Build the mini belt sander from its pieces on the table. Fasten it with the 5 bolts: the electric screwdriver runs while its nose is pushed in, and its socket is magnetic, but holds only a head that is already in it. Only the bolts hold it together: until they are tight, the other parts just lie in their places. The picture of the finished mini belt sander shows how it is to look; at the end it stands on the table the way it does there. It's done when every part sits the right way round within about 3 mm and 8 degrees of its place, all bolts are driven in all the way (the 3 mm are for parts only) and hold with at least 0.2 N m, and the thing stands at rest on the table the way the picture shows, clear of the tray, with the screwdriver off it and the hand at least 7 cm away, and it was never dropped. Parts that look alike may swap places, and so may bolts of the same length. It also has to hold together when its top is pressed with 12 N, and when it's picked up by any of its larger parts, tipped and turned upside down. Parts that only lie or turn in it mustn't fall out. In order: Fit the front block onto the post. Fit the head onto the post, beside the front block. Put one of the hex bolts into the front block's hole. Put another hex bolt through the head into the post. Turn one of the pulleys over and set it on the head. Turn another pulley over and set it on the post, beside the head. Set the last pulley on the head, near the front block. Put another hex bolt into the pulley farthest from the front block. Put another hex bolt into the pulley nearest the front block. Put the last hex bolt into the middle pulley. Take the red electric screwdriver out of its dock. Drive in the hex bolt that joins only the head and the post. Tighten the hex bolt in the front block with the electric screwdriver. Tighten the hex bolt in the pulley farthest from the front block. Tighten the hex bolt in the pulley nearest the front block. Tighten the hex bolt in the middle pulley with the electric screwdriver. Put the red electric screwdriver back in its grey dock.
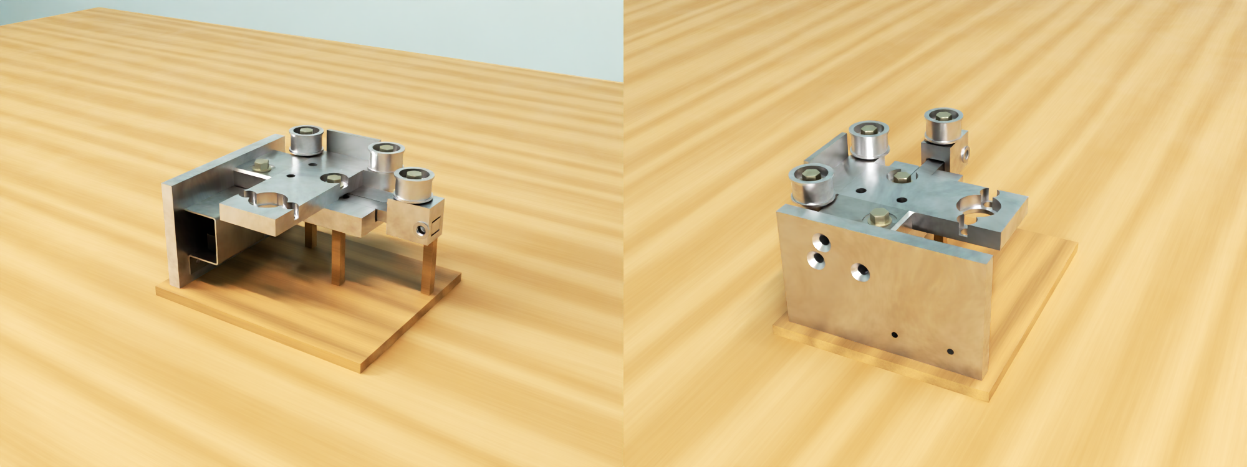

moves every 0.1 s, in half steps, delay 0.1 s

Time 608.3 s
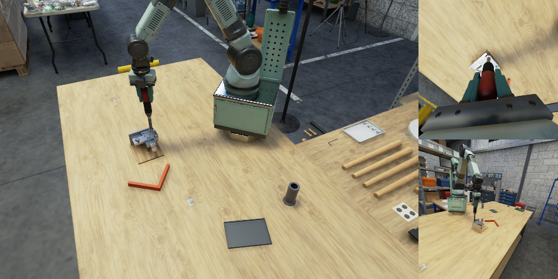C541 R435652483499600503600501499031e491535495

hold
R506516499
R506516499
R506514499
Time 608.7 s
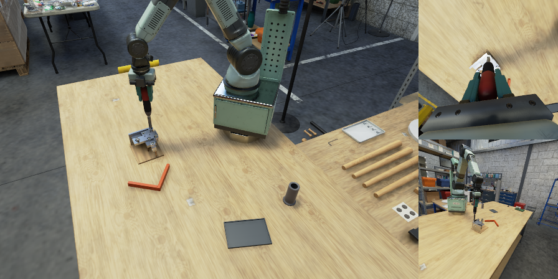C541 R435651484498600504600502499031e492535495

hold
R504512497
hold
hold
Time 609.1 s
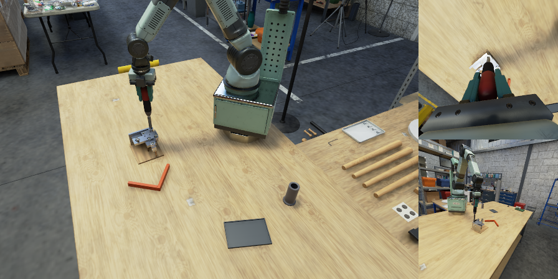C541 R435651483498600504600502499031e492535495

hold
R504510499
hold
R504512499
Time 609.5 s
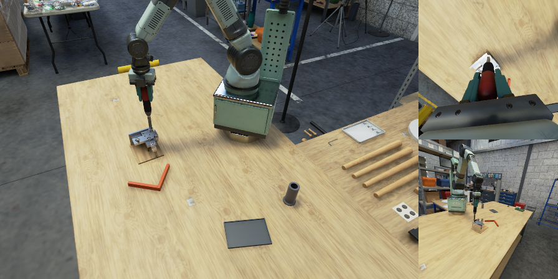C541 R435651484498600504600502499031e492535495

hold
hold
hold
hold
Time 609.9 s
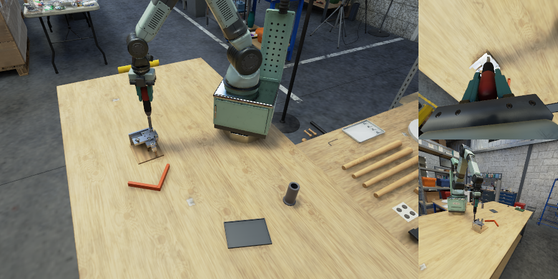C541 R435651484498600503600502499031e492535496

hold
R506510499
hold
R504512497
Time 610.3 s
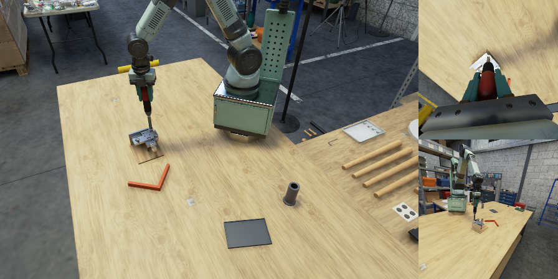C541 R435651484498600503600502499031e492535496

hold
hold
R504510499
hold
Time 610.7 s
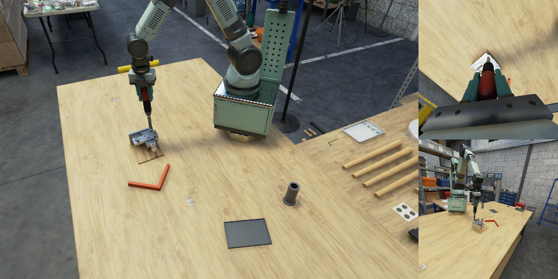C541 R435651483498600504600502499031e492535495

R504512499
hold
hold
hold
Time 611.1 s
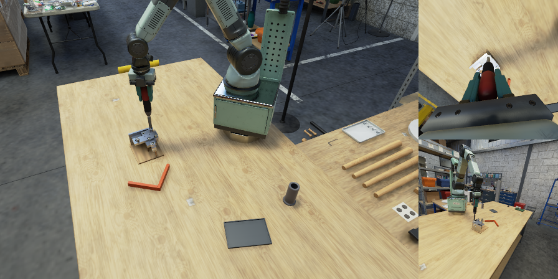C541 R435651484498600503600502499031e492535496

hold
hold
hold
hold
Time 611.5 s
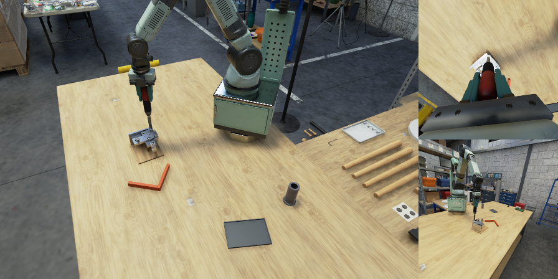C541 R435651484498600503600502499031e492535496

hold
hold
hold
hold
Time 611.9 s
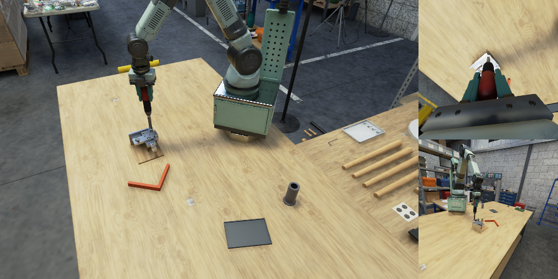C541 R435651484498600503600502499031e492535496

hold
R504506497
R504498497498496498500
R504494497497494496500
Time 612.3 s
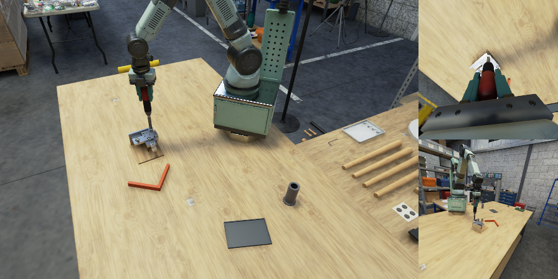C541 R435651483498600504600502500031e492534496

R504496499
hold
hold
R500500500
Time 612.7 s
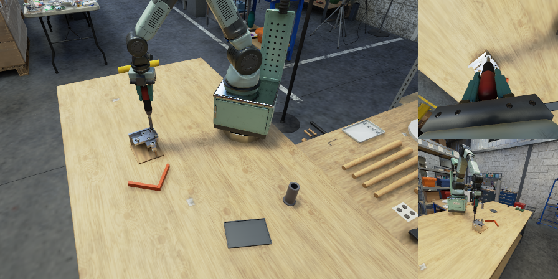C541 R436650483500600502600500502031e492534496

R500502500
R500502500
hold
hold
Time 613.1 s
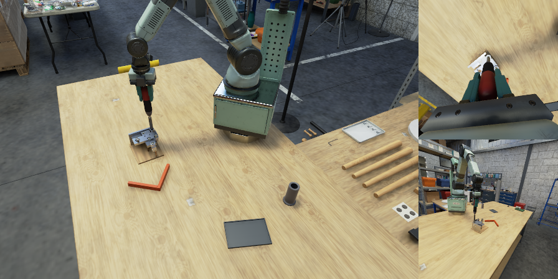C541 R436651483500600502600500502031e492535496

hold
hold
hold
hold
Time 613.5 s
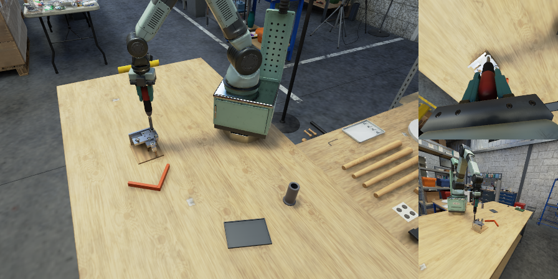C541 R436651483500600502600500502031e492535496

hold
hold
R500502500
R500506500
R500510500
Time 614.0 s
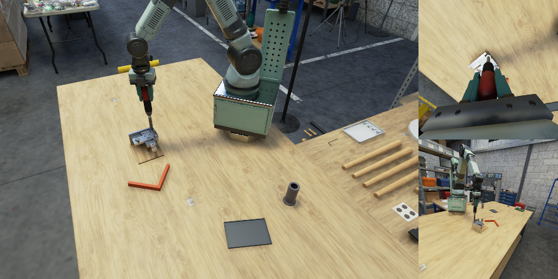C541 R436651483500600502600500502031e491535496

R500512500
hold
R500508500
hold
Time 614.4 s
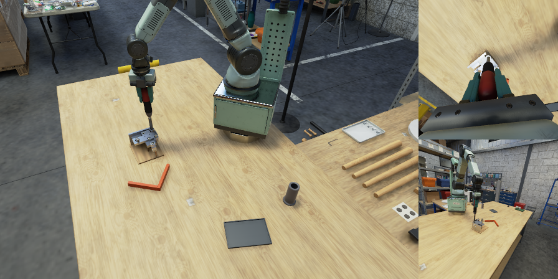C541 R436652483500600502600500502031e490535496

R500508500
R500510500
hold
hold
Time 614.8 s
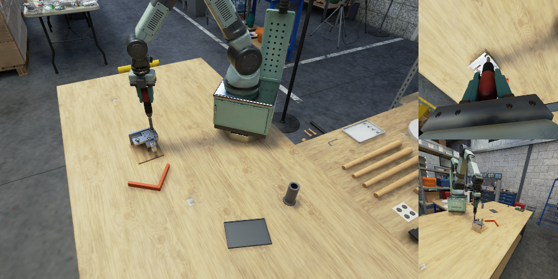C541 R436653483500600502600500502031e490536496

R500508500500500502500
hold
R500510500
hold
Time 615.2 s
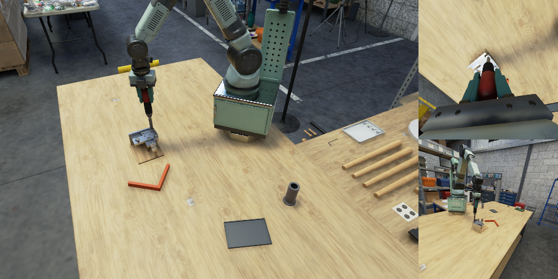C541 R436653483500600502600500502031e490536496

hold
hold
hold
R500510502
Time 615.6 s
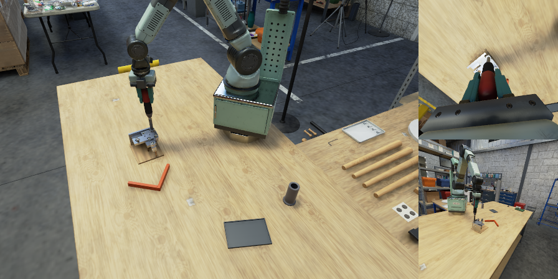C541 R436653483500600502600500502031e490536496

hold
hold
hold
hold
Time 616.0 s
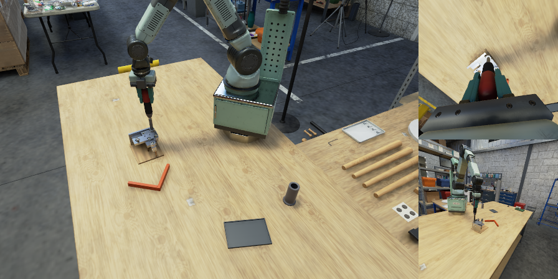C541 R436653483500600502600500502031e490536496

R500510500
hold
hold
hold
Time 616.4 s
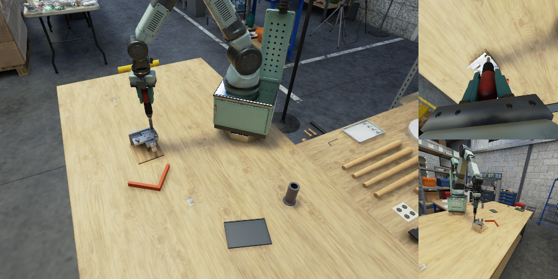C541 R436654483500600502600500502031e490536496

hold
hold
R500510500
hold
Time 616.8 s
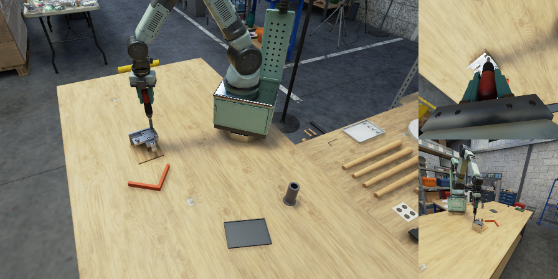C541 R436654483500600502600500502031e490536496

hold
hold
hold
hold
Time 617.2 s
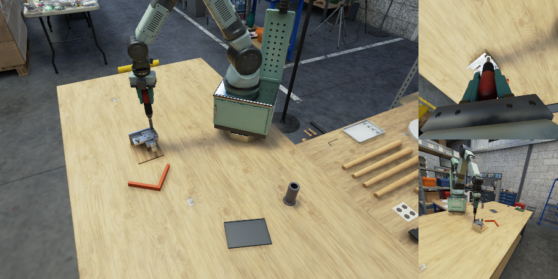C541 R436654483500600502600500502031e490536496

R500510500
hold
hold
hold
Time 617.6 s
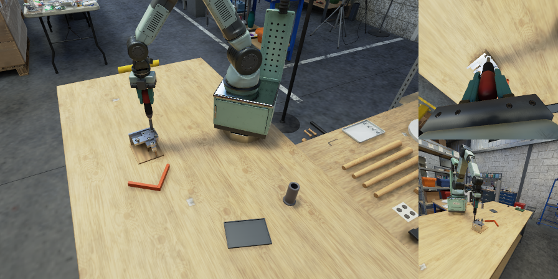C541 R436654483500600503600500502031e489536495

hold
hold
hold
hold
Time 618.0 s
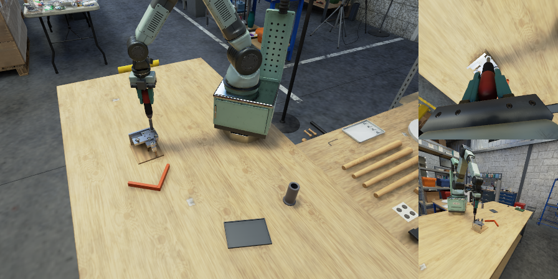C541 R436654483500600503600500502031e489536495

hold
hold
hold
hold
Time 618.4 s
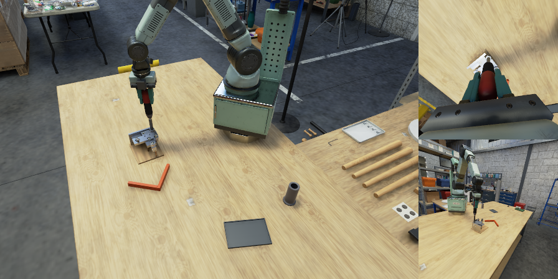C541 R436654483500600503600500502031e489536495

hold
hold
hold
hold
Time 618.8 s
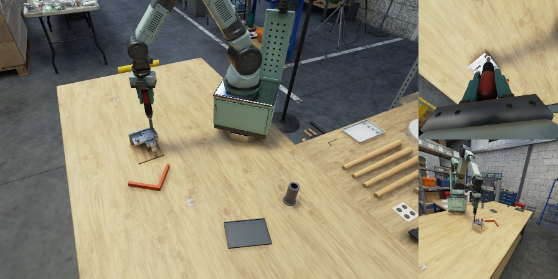C541 R436654483500600503600500502031e489536495

hold
hold
hold
hold
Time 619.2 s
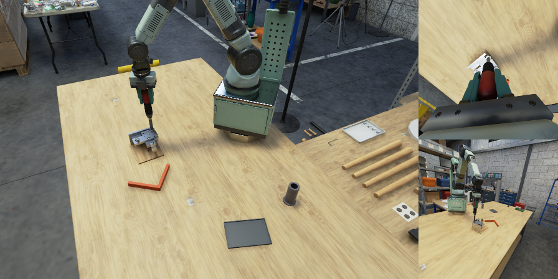C541 R436654483500600503600500502031e489536495

hold
hold
hold
hold
